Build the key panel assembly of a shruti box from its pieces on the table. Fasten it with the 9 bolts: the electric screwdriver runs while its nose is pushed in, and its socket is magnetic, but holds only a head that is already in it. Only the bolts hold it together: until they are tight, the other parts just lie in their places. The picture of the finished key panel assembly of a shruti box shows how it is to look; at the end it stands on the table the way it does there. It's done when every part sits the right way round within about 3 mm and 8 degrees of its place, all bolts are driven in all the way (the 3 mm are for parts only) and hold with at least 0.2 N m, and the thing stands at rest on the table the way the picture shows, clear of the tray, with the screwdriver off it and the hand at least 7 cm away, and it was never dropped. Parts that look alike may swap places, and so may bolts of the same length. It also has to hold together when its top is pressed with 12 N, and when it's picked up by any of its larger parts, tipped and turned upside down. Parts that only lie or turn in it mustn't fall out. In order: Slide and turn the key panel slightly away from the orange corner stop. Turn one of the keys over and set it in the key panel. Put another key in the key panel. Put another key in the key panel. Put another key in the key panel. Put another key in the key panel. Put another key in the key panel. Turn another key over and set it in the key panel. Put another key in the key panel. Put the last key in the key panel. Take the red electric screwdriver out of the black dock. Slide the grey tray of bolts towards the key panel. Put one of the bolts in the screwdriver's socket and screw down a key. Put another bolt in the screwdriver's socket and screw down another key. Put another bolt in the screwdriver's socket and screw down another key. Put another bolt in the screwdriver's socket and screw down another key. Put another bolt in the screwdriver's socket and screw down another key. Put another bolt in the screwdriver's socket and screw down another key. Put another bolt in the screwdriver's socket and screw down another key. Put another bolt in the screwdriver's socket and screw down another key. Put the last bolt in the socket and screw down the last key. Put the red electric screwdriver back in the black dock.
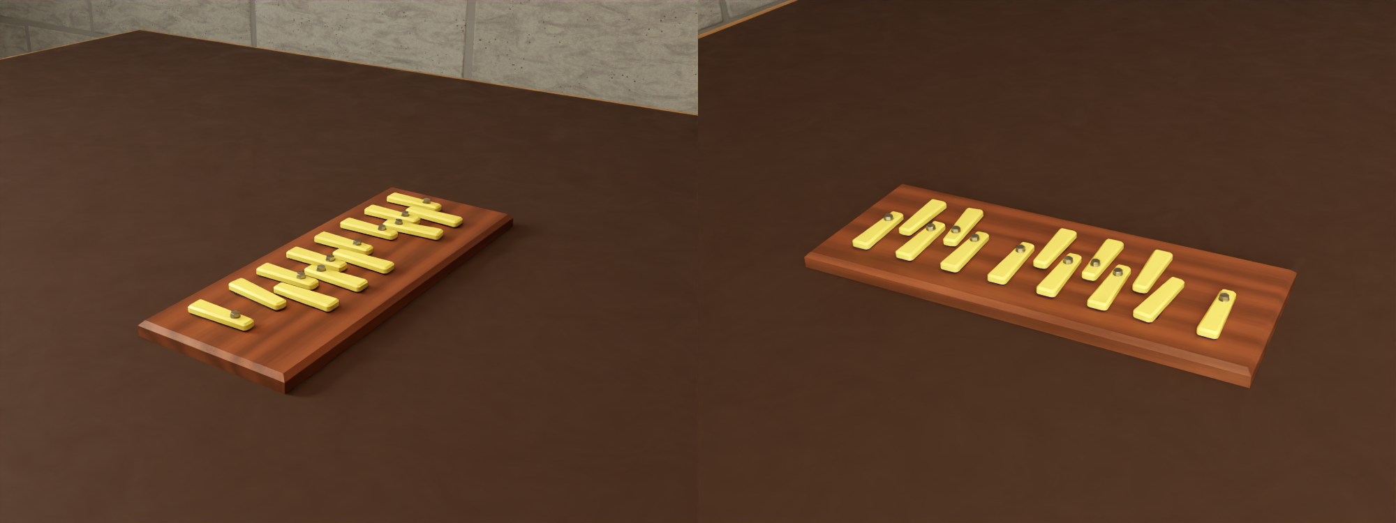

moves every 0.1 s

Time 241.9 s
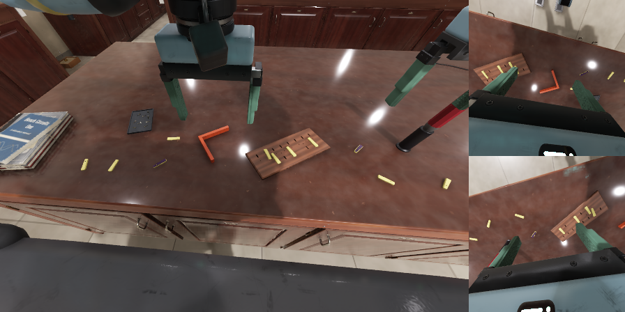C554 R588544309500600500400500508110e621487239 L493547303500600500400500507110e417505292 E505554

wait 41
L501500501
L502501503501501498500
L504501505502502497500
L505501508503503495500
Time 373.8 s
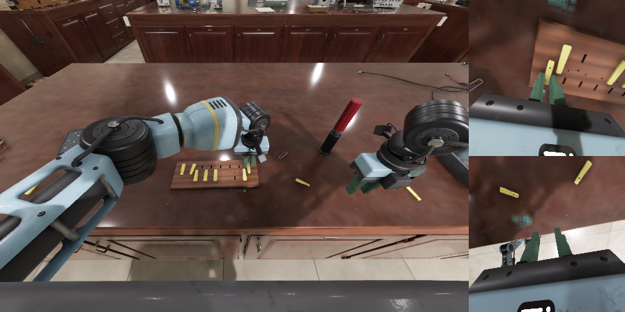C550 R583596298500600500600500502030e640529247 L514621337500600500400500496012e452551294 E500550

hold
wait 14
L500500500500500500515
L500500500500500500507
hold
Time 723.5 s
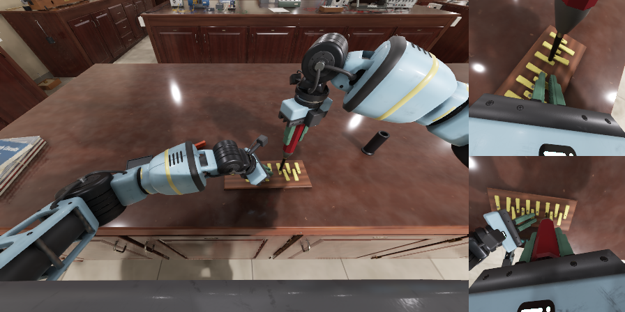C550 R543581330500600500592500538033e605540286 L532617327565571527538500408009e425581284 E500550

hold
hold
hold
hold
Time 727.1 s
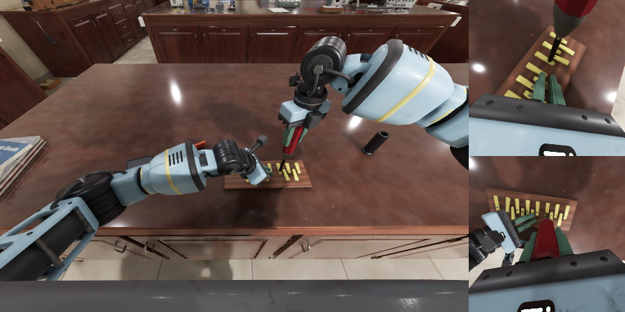C550 R543583330500600500592500538033e605541286 L532617327565571527538500408009e425581284 E500550

R501506500
hold
R501505501
hold
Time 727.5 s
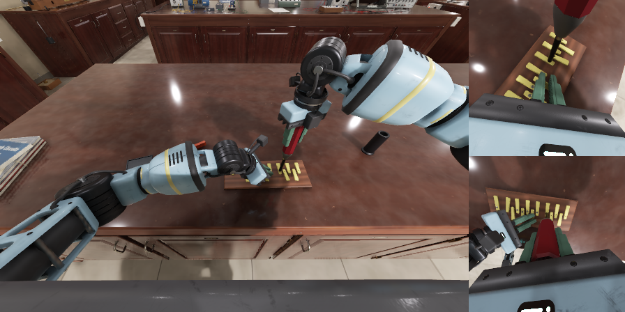C550 R543583331500600500592500538033e605541286 L532617327565571527538500408009e425581284 E500550

hold
R500505500
hold
hold
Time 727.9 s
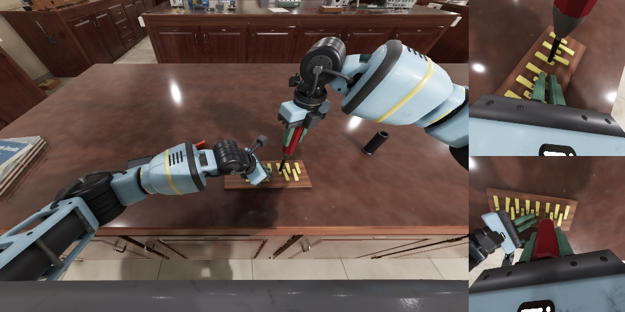C550 R543583331500600500592500538033e605541286 L532617327565571527538500408009e425581284 E500550

R501505500
hold
hold
hold
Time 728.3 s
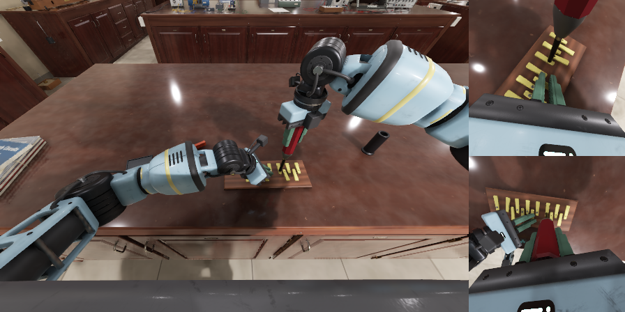C550 R543583330500600500592500538033e605541286 L532617327565571527538500408009e425581284 E500550

hold
hold
Re496525501
hold
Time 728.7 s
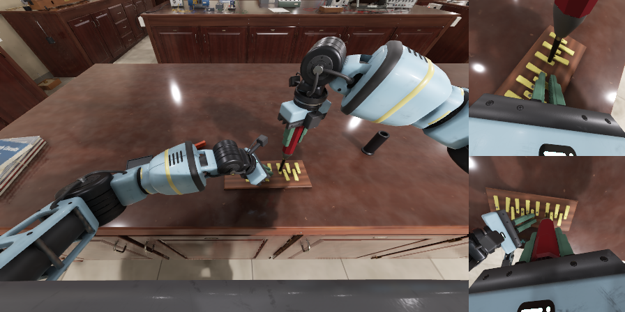C550 R543583330500600500592500538033e604544286 L532617327565571527538500408009e425581284 E500550

hold
hold
hold
hold
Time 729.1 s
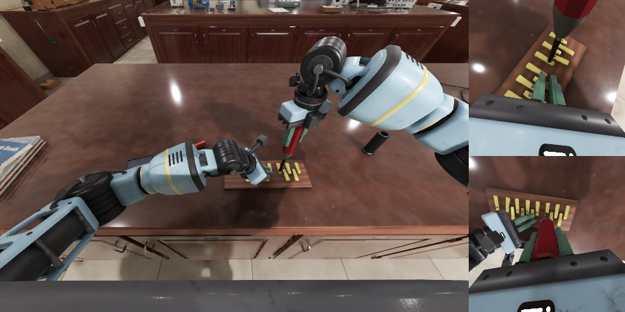C550 R543583330500600500592500538033e604546286 L532617327565571527538500408009e424581284 E500550

hold
hold
hold
L500501500500500500491
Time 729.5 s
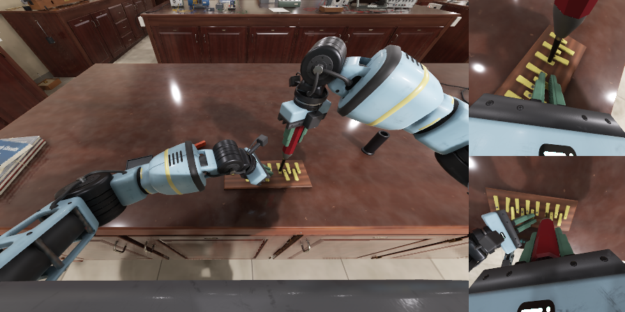C550 R543583330500600500592500538033e604546286 L532617327565571527538500408009e424581284 E500550

L499503500
R500504500e502495499 L498506500
R500502500 L499506500
R501501501e502493499 L500505499
